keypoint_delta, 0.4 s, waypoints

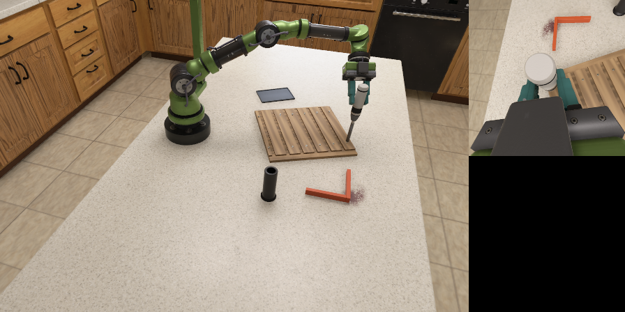R 410 584 948, -3 70 -71, -100 0 4, 33. Camera 772, 1 66 75, 100 -1 0

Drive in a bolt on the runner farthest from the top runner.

R500505501490499500509500499
